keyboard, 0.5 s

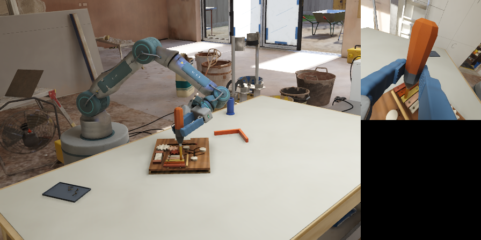R -43 551 1433, -75 33 -58, -61 0 79, 33. Base. Camera 713, -2 34 94, 100 5 0

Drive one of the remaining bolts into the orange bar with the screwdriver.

> r4 x14
